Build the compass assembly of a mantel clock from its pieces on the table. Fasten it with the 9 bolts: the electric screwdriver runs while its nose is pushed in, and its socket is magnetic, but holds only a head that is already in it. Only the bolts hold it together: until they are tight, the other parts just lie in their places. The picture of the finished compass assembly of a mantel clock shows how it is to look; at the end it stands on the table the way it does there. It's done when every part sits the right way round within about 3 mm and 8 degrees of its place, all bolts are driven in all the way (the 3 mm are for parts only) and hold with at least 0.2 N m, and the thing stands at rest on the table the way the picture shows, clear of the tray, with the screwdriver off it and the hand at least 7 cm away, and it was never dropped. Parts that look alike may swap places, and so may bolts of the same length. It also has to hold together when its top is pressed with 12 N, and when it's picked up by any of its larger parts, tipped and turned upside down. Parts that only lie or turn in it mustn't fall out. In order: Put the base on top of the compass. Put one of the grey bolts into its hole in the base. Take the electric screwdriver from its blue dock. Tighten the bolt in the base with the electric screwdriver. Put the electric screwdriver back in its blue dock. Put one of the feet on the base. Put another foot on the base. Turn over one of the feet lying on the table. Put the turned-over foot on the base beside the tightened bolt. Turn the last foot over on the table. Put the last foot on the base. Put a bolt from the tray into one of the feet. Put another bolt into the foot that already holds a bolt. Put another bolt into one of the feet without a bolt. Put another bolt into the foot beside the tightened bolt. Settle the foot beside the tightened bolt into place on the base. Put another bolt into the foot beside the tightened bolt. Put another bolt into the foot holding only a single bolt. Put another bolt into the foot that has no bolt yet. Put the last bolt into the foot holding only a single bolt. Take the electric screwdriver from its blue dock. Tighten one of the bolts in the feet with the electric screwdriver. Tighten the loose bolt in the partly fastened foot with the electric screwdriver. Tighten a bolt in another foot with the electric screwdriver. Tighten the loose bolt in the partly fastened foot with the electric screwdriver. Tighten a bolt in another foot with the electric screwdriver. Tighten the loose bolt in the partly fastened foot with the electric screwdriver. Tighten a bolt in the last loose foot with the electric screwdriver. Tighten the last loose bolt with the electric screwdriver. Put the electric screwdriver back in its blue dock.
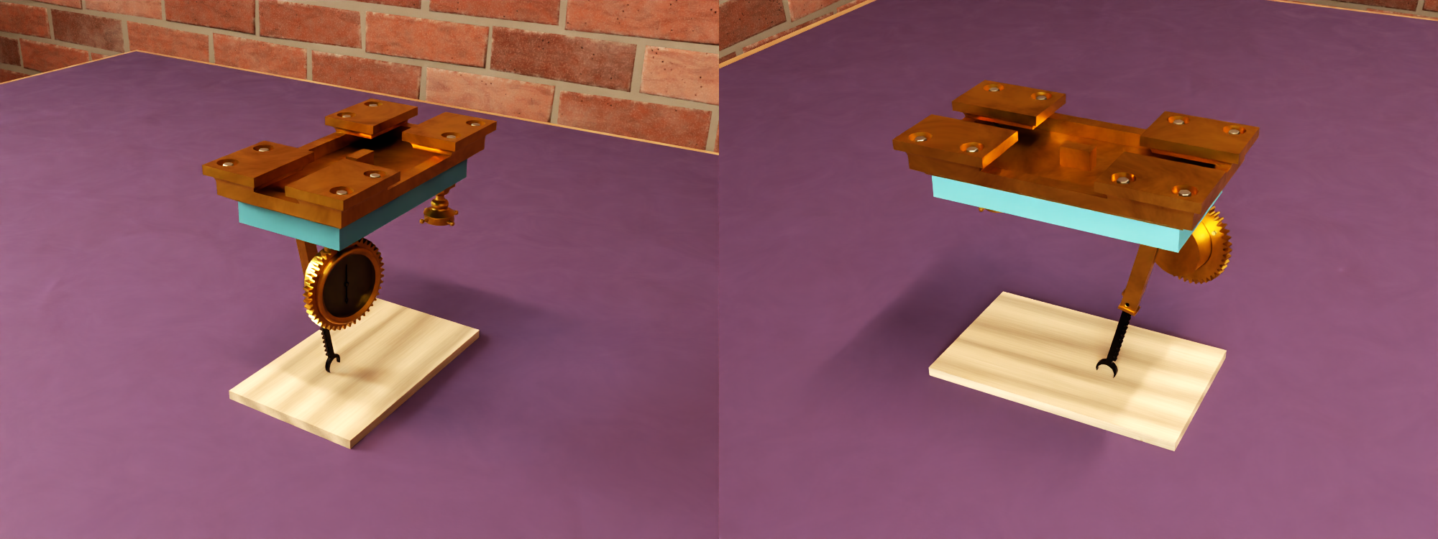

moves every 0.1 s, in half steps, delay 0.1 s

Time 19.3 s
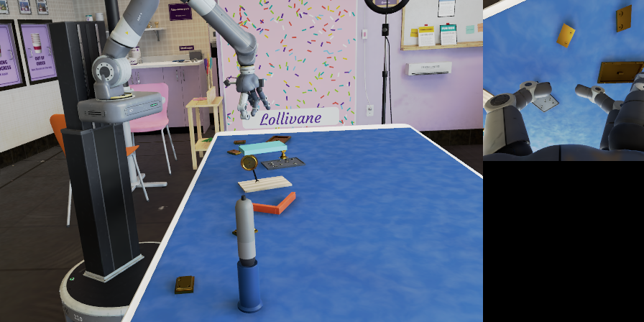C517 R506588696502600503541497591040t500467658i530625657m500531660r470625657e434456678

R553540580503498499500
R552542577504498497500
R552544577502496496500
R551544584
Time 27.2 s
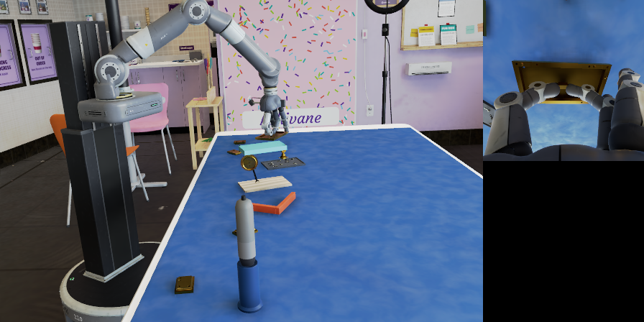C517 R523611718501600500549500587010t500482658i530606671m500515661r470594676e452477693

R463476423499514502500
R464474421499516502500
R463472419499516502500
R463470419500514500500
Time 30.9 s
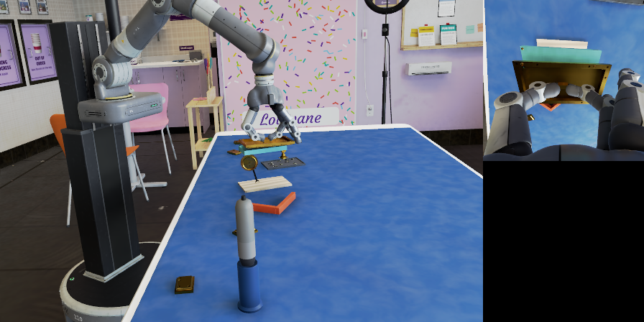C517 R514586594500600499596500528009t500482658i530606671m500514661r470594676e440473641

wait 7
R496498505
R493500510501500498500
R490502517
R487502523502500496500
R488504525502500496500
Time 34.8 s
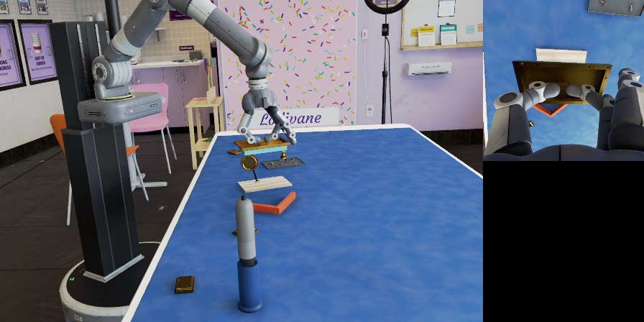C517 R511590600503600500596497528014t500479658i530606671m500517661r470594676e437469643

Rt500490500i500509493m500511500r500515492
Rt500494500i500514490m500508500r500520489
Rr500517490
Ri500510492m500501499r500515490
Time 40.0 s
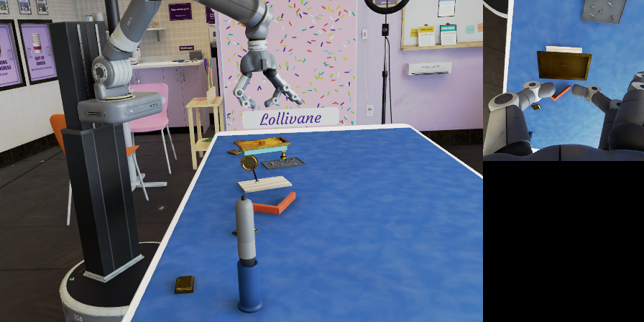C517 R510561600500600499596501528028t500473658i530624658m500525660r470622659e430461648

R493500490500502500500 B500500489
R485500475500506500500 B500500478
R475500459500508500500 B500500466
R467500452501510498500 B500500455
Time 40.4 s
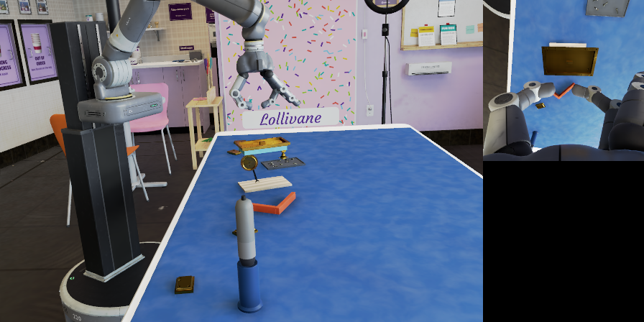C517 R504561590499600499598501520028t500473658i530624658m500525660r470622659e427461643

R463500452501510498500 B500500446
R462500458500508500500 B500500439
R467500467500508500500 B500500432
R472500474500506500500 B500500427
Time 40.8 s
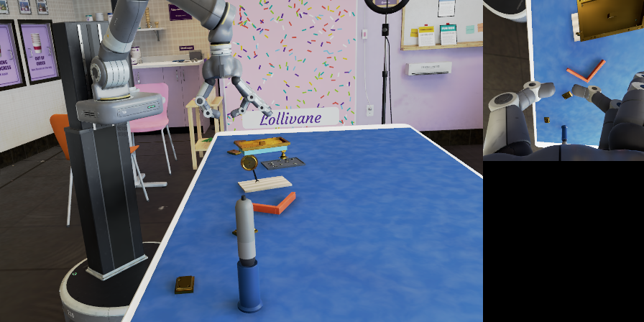C517 R475561558499600499600501496028t500473658i530624658m500525660r470622659e414461628

R474500479500504500500 B500500424
R481500489500504500500 B500500424
R489498495 B500500424
B500500427
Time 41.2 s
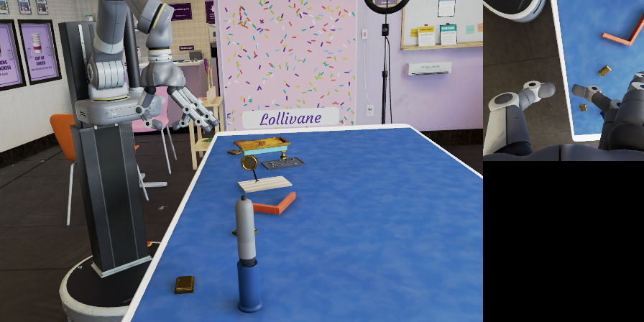C517 R432561530499600500594501467028t500473658i530624658m500525660r470622659e396461616

R505500503 B500500432
R518500508500498500500 B500500438
R528500511500494500500 B500500446
R535500510500494500500 B500500455
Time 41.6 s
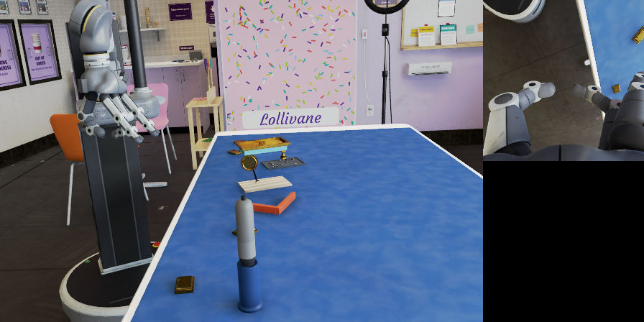C517 R403561520500600500587500451028t500473658i530624658m500525660r470622659e383461611

R543500511500494500500 B500500465
R551500513500492500500 B500500477
R558500514499490502500 B500500489
R559500515499490502500 B503500497
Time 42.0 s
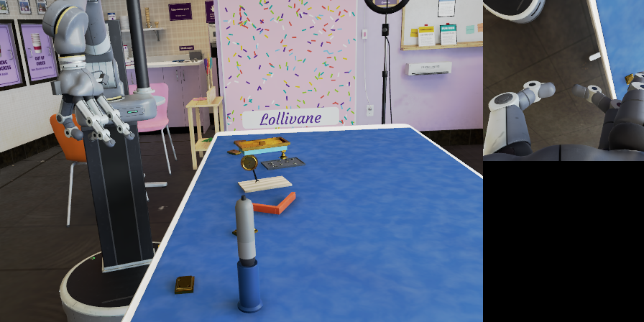C517 R399561519500600500586500449028t500473658i530624658m500525660r470622659e381461610

R549500514500490500500 B510500500
R532500508500494500500 B519500501
R515502501500498500500 B528500501
R509502500 B537500500
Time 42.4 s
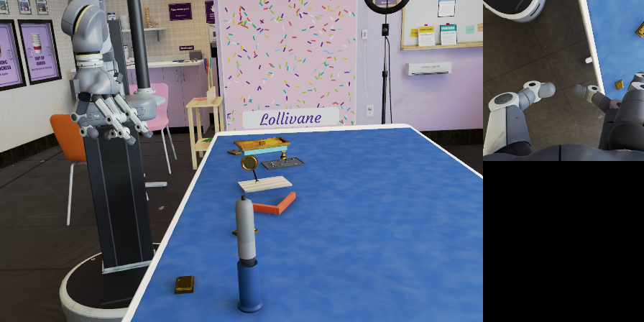C517 R410561516499600499589500454028t500473658i530624658m500525660r470622659e385461604

B546500500
B552500500
B558500500
B562500500
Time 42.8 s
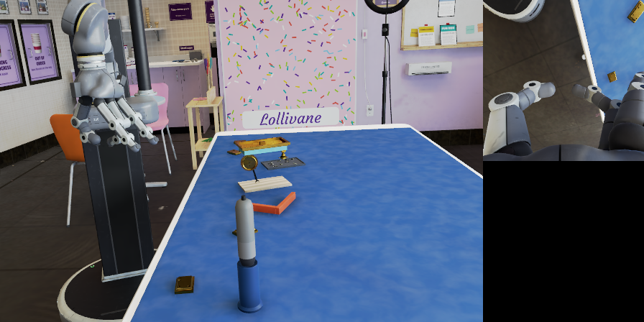C517 R416561495499600499589500454028t500473658i530624658m500525660r470622659e392461582

B566500500
B567500499
B567500499
B567500500
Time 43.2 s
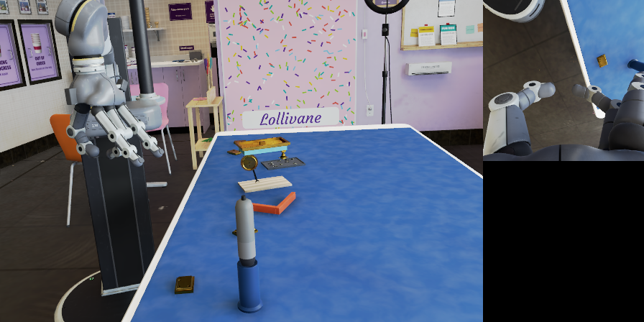C517 R424561467499600500589500454028t500473658i530624658m500525660r470622659e399461554

B564500500
B560500500
B555500500
B549500500
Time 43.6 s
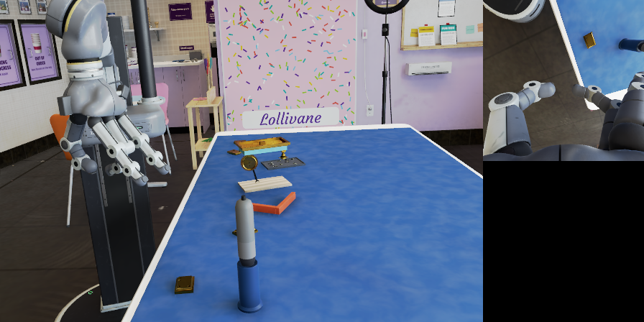C517 R431561441499600500589500454028t500473658i530624658m500525660r470622659e407461528

B541500499
B533500499
B524500500
B515500500
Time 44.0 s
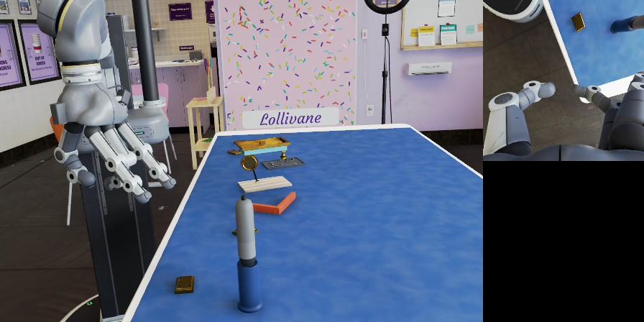C517 R436561424499600500589501454028t500473658i530624658m500525660r470622659e411461513

R499498502 B505500501
R503496504 B500500505
R513498506500498500500 B499500512
R527500508500494500500 B500500520
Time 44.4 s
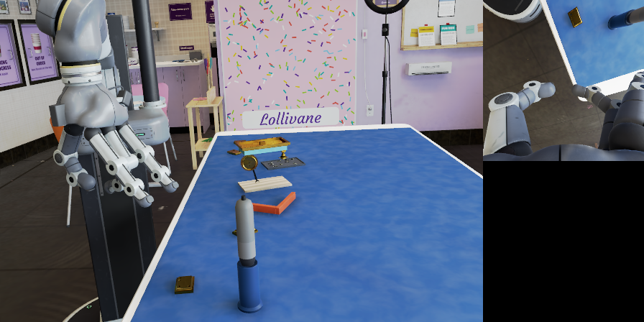C517 R438561423499600500589500455028t500473658i530624658m500525660r470622659e413461513

R537502511500492500500 B500500528
R538498513500494500500 B500500535
R536498517500494500500 B500500542
R536500517500494500500 B500500549
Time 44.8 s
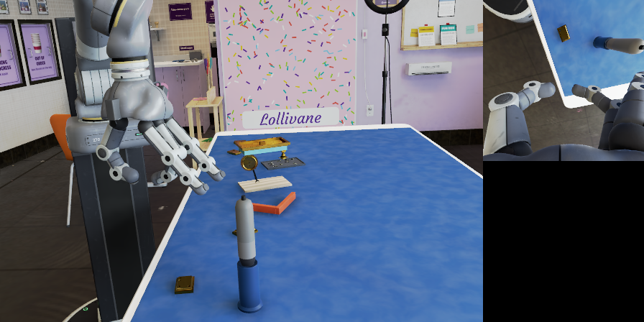C517 R465561433500600500595500470028t500473658i530624658m500525660r470622659e423461517

R535500519499494502500 B500500556
R531500519499494502500 B500500561
R527500517498494499500 B500500566
R523500517500494500500 B500500571
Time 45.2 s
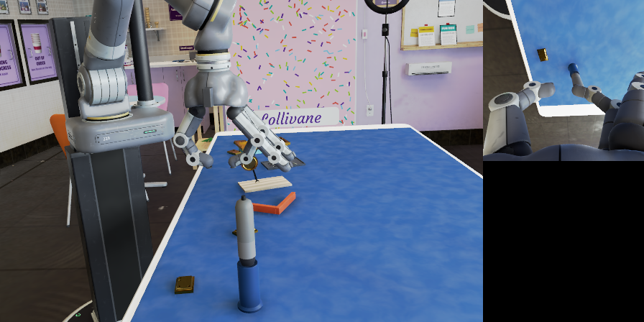C517 R495561451499600499599501490028t500473658i530624658m500525660r470622659e438461526

R520498518500496500500 B500500574
R517500517500496500500 B500500577
R511500514 B500500579
R508500511500498500500 B500500581
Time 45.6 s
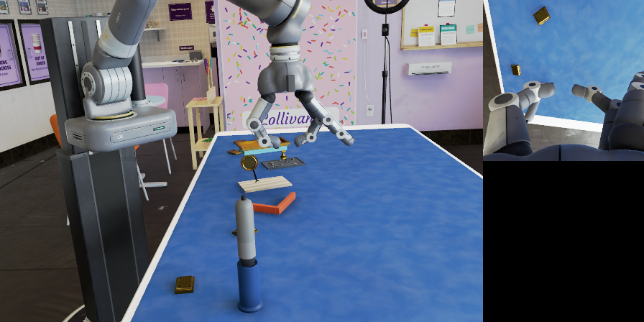C517 R527561484499600499599501516028t500473658i530624658m500525660r470622659e453461541

R507500510 B500500582
R504500506501498498500 B500500582
R501498503 B500500581
R499498497 B500500579
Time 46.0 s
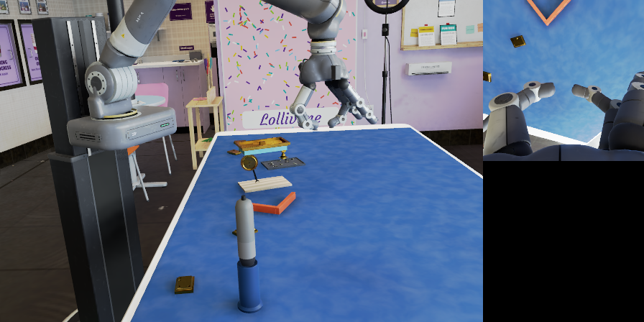C517 R550561524500600500591500542028t500473658i530624658m500525660r470622659e463461559

R498500495500502500500 B500500576
R496500489 B500500574
R496500485500502500500 B500500570
R495500482500504500500 B500500565
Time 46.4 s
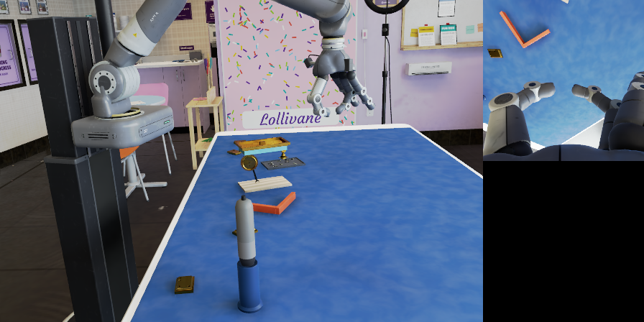C517 R560561562500600500579501561028t500473658i530624658m500525660r470622659e468461576

R496500476 B500500560
R497498474500504500500 B500500555
R498498471501506498500 B500500548
R500500467501506498500 B500500541
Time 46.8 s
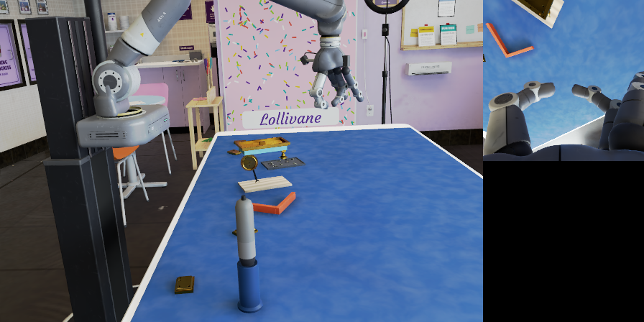C517 R563561590500600500569500573028t500473658i530624658m500525660r470622659e469461588

R500500462500506500500 B500500534
R500500462500506500500 B500500527
R500500462500506500500 B500500519
R500500458500506500500 B500500511
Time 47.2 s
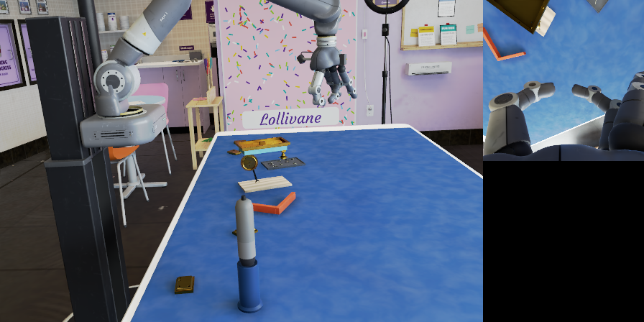C517 R562561597500600499566500575028t500473658i530624658m500525660r470622659e469461592

R501500456500506500500
R501500461500506500500
R500500471500506500500
R500500482
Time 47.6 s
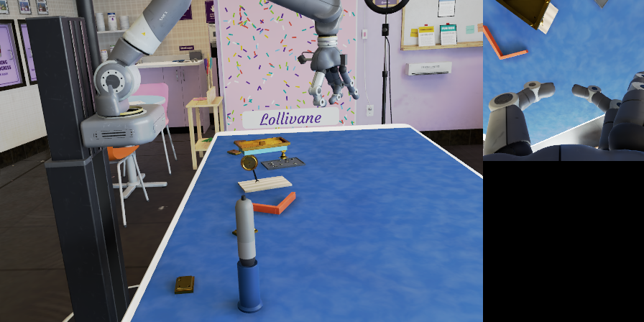C517 R563561590500600499569500573028t500473658i530624658m500525660r470622659e469461590

hold
hold
hold
hold
hold
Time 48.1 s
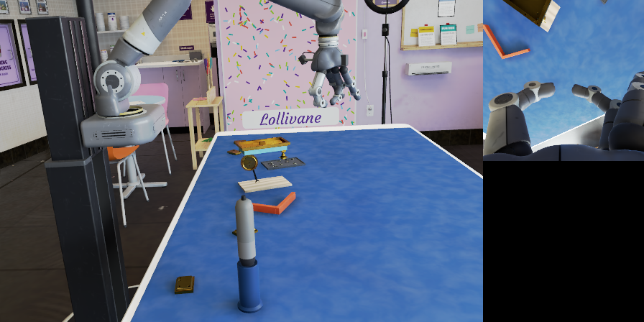C517 R563561589500600499569500573028t500473658i530624658m500525660r470622659e469461590

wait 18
R500492500
R501476503
R499480517500498500500t500501499m500498499r500502498
R492510545500494500500t500505498i500499501m500493497r500500499
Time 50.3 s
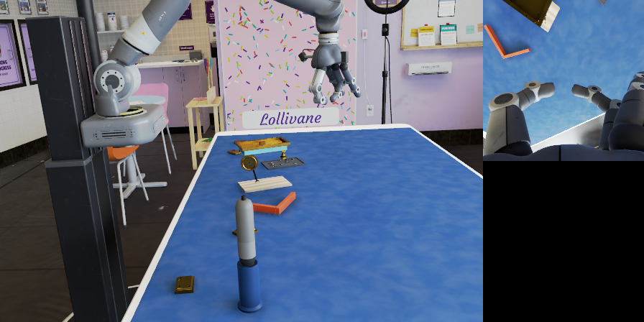C517 R562558591500600499568500573028t500473658i530624658m500525660r470622659e468460590

R484542568500492500500t500508496i500495504m500487494r500497503
R478558580500490500500t500512494i500492507m500481491r500495504
R475562581501490498500t500510496i500491507m500486494r500492506
R476562579501490498500t500511496i500492506m500487495r500492506
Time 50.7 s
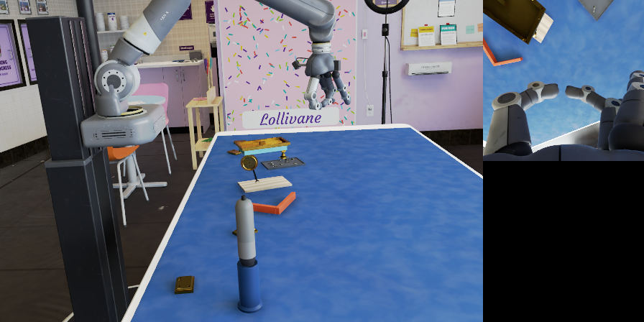C517 R558569607501600499563500577001t500483653i530617664m500508652r470616665e468460596

R478564580501490498500t500507499i500492506m500495500r500492506
R479566583503490499500t500507499i500492505m500495500r500492505
R478566585502490501500t500505500i500492505m500497501r500492505
R477564582501488498500t500496504i500514489m500508507r500512491
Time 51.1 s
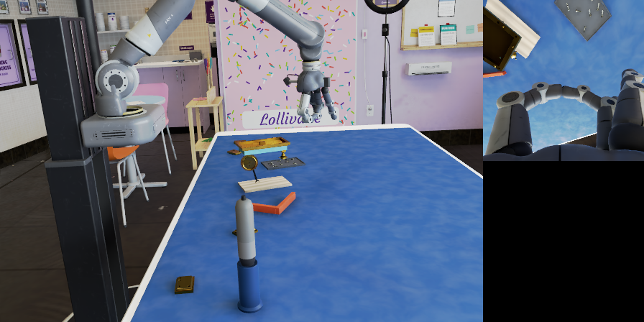C517 R553584625500600500557500582000t500488655i530607671m500506654r470605672e471464603

R478564580501488498500t500496503i500518486
R479562578501490498500
R480562577501490498500r500507494
R479564578503490499500i500505496m500501500r500505495
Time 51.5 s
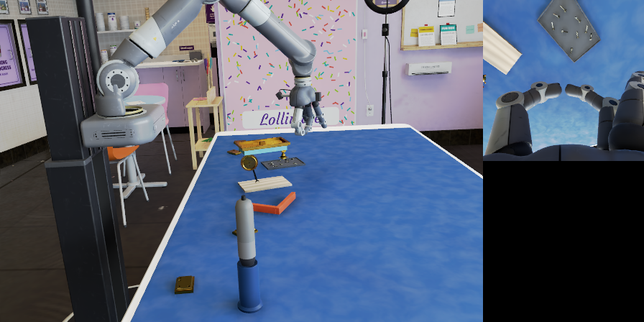C517 R548598643501600500550499587006t500484657i530621660m500514660r470620661e475470612

R479564578503490499500r500505496
R479562578501490498500i500504497
R480560570501490498500i500501499r500503497
R485560550503492499500r500504496
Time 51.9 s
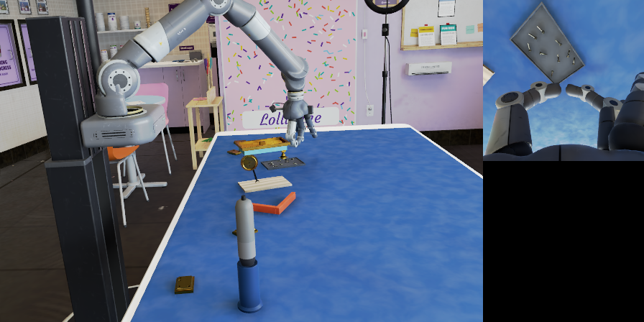C517 R544614661501600501543499590007t500484658i530625657m500514660r470621660e478479621

R492554527
R498540510
R499524502i500502498
hold
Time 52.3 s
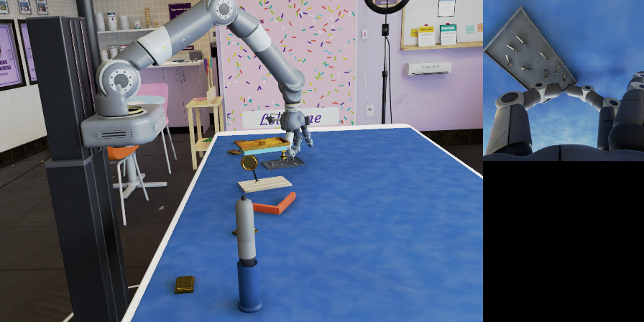C517 R543621664501600502542498591007t500484658i530623659m500514660r470621661e481485624

hold
hold
hold
hold
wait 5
